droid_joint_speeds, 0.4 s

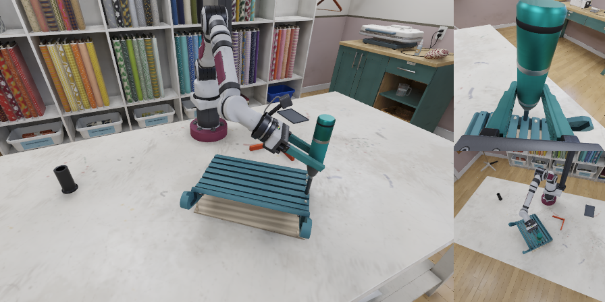R joints 13 44 87 66 62 42, 585 67 213, 55 69 -47, 78 -62 -1, 38. Camera 926 -336 564, -75 35 -56, 42 91 0

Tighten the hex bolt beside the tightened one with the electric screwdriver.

[0.00, 0.00, 0.00, 0.00, 0.00, 0.00, 1.00]
